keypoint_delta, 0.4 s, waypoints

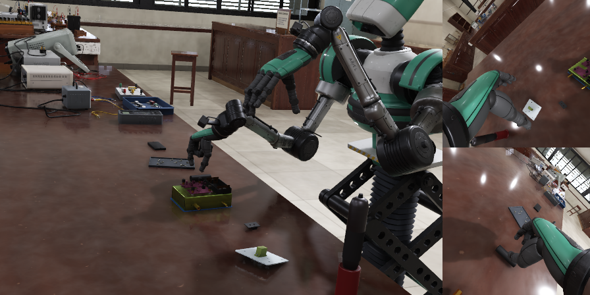R -35 495 1622, -11 99 4, -66 -10 74, 19, tips 15 23 124, 15 71 125, 6 44 73, -10 40 65, -21 39 59. L 129 226 1200, 0 100 0, 93 0 36, 96, tips 15 12 123, 21 -106 124, 4 -106 125, -13 -107 122, -28 -104 102. Base. Camera 540, 2 26 97, 100 -8 0

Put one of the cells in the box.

R489506486520498482530506501t500498500i499502500m500500501l500500500 L500500500
